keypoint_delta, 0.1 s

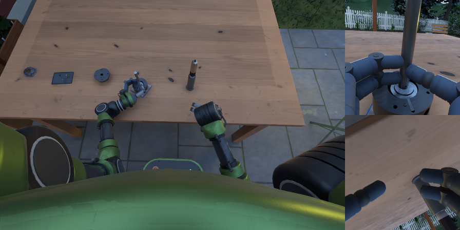R 141 753 321, -21 82 54, -91 -36 19, 40, tips 0 -29 129, 12 28 130, -12 28 131. L -181 749 485, 40 -6 91, 92 0 -40, 2, tips 0 11 130, 12 -7 130, -12 -8 130. Base. Camera 825, 0 93 36, 100 0 0

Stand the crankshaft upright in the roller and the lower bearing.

R500500500504501499496498500t500500500i500500500m500500500 L488500506519499487529499487t500488492i500510494m500511492 B500500500
